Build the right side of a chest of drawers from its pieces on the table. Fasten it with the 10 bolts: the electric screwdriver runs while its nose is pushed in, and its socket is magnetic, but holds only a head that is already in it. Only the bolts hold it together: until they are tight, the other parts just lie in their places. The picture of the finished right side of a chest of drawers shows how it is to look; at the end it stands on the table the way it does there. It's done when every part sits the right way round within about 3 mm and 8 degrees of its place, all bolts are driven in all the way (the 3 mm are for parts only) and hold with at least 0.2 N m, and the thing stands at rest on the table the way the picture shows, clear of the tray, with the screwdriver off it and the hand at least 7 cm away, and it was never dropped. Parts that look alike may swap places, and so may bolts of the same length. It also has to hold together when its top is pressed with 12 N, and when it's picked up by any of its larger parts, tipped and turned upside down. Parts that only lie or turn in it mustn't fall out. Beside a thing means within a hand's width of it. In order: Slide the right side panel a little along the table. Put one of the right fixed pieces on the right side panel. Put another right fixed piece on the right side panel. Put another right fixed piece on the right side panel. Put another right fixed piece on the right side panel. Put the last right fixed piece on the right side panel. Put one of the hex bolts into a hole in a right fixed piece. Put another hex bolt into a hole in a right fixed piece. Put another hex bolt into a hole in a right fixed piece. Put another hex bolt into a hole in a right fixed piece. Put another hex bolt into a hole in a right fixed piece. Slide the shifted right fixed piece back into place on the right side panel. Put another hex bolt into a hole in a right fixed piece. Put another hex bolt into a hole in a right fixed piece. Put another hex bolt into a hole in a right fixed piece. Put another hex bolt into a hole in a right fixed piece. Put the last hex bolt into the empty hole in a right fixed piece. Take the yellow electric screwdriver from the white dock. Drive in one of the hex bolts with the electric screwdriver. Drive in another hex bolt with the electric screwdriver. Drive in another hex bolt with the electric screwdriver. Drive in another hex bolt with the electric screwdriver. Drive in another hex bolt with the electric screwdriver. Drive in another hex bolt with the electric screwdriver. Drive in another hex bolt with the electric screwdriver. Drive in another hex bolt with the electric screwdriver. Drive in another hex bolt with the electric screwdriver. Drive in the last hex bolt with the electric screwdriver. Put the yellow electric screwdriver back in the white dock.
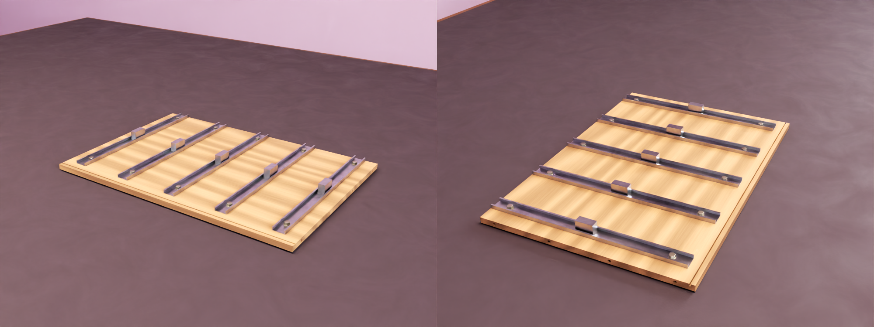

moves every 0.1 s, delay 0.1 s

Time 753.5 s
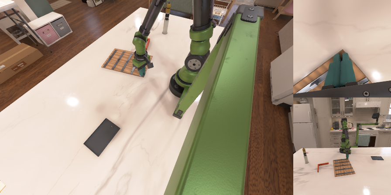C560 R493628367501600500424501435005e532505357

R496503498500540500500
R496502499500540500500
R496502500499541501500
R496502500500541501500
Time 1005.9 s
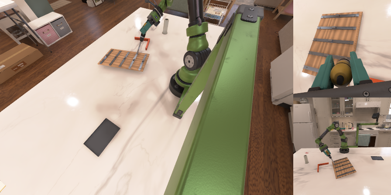C560 R493597432429560464483535592033e538517389

R506503506495500504500
R505498506497500503500
R505491506499501500500
R506484507501503497500
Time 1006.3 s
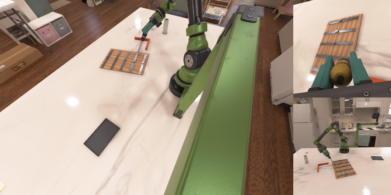C560 R496596435426555462482539591033e539519393

R508478510503505493500
R511474516505508490500
R513472522505511487500
R514470526505514485500
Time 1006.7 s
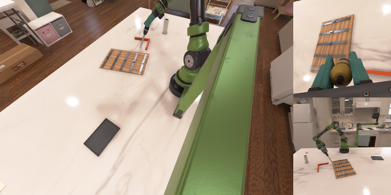C560 R500586441431568474498535594033e540514386

R516471528505516485500
R518474530504517485500
R520478532503518486500
R521482534502518487500
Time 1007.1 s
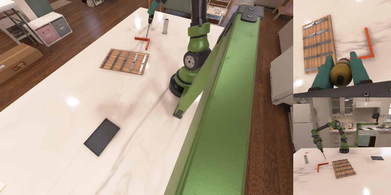C560 R506576452442581491524527593033e539511381

R522484536501519488500
R522485537501520489500
R524485538502521490500
R526487538502522491500
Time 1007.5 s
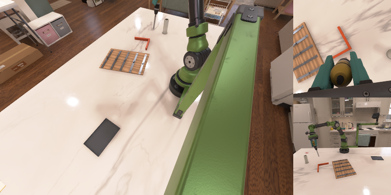C560 R517568469459591509557518580033e536515386

R527489538502522493500
R529490538503522494500
R531492538504523495500
R530494537505523496500
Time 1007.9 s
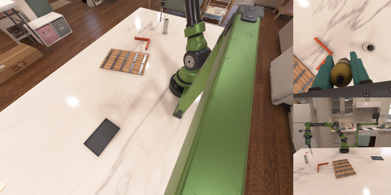C560 R528564483472593522579509561033e536520393

R528497533505521496500
R524500527505518497500
R518503520505514498500
R511503512504508499500
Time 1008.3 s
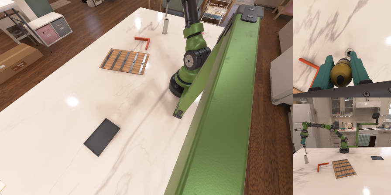C560 R538564496485593535593502536033e538527401

R506502506502504499500
hold
hold
hold
hold
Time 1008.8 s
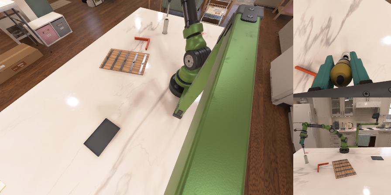C560 R541565498488592538595500531033e537528401

R500500500
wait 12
R500500500
R500502500
R500505500
R500508499
R500511499
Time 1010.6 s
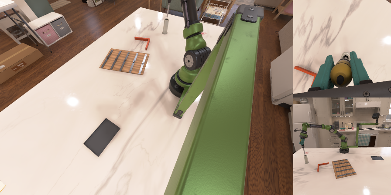C560 R541566499488592538595500531033e537528401

R500513499
R500515499
R500517499
R501519499
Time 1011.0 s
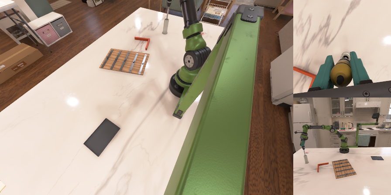C560 R541572498488592538595500531033e535528400

R500521500
R499523501
R500523501
R502522500
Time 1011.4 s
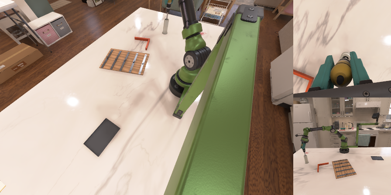C560 R540581498488592538595500531033e533528400

R501521499
R501519499
R500515500
R500512500
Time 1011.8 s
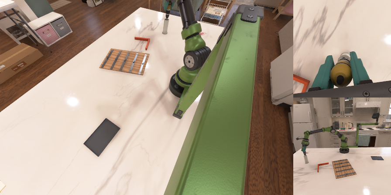C560 R541590498488592538595500531033e532530401

R500508500
R500505500
R500503500
R500503499
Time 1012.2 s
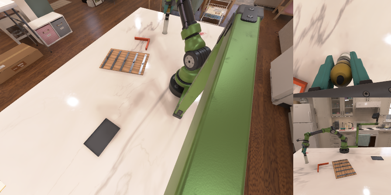C560 R541594498487592538595500531033e532531401

hold
hold
R501501500499500500500
hold
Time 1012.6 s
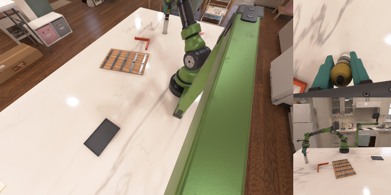C560 R540594498487591538595500531033e532531401

hold
hold
R501501500500500500523
hold
hold
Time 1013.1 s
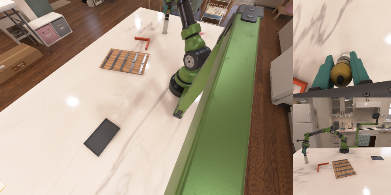C560 R541595498487592538595501531035e532531402

hold
R499500500
hold
R499499499
R499496498
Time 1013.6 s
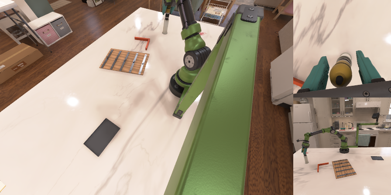C560 R541595498487592538595501531056e532531402

R500492497
R501488496
R502483494
R503479491
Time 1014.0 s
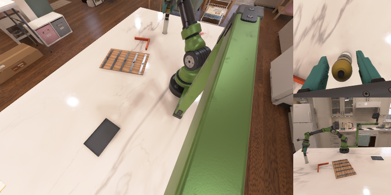C560 R541592497487592538595501531056e532529400

R504474489
R504470488
R504469488
R504471487
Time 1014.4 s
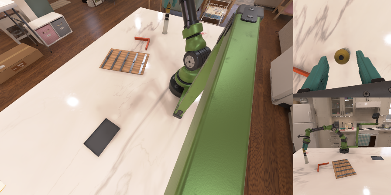C560 R542579492487592538595501531056e533522394

R504476489
R503483492
R503490496
hold
